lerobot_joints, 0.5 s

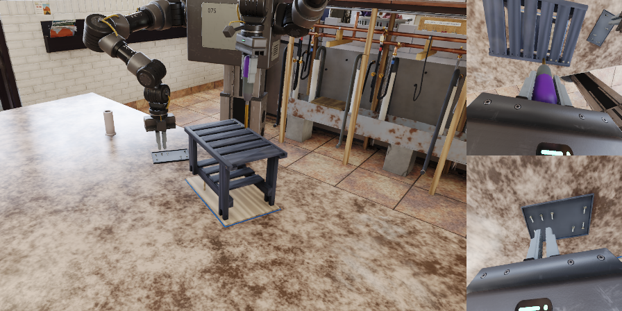R joints 84 20 -121 111 -59 -17 137, 413 -151 52, 0 3 -100, -66 75 2, 9. L joints 128 29 -116 118 -68 25 -48, 467 200 370, 3 -3 -100, -71 -70 0, 33. Torso joints 781. Base. Camera 1478 517 624, -85 -30 -44, -35 94 3
{"right_j1.pos": 84.1, "right_j2.pos": 19.6, "right_j3.pos": -120.9, "right_j4.pos": 111.0, "right_j5.pos": -58.9, "right_j6.pos": -16.7, "right_j7.pos": 137.2, "right_grip.pos": 8, "left_j1.pos": 127.9, "left_j2.pos": 29.2, "left_j3.pos": -115.5, "left_j4.pos": 118.4, "left_j5.pos": -67.6, "left_j6.pos": 24.6, "left_j7.pos": -47.9, "left_grip.pos": 30, "t1.pos": 781.4, "forward.pos": 0.0, "left.pos": 0.0, "turn_left.pos": 0.0}

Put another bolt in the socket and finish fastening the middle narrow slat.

{"right_j1.pos": 83.0, "right_j2.pos": 18.3, "right_j3.pos": -121.2, "right_j4.pos": 109.3, "right_j5.pos": -60.1, "right_j6.pos": -16.8, "right_j7.pos": 141.9, "right_grip.pos": 8, "left_j1.pos": 128.0, "left_j2.pos": 29.4, "left_j3.pos": -115.5, "left_j4.pos": 118.3, "left_j5.pos": -67.7, "left_j6.pos": 24.9, "left_j7.pos": -48.0, "left_grip.pos": 0, "t1.pos": 781.0, "forward.pos": 0.0, "left.pos": 0.0, "turn_left.pos": 0.0}
